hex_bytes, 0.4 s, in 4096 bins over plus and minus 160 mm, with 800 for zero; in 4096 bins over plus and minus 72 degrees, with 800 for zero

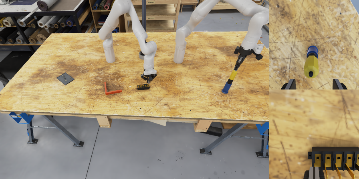R 62 894 934, 0 100 4, -100 1 -10, 0. L 646 706 852, 0 100 0, -64 0 -77, 56. Camera 965, -4 73 69, 100 5 0

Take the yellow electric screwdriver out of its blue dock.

8017F97FB8048017FEDE1800800800800800800574
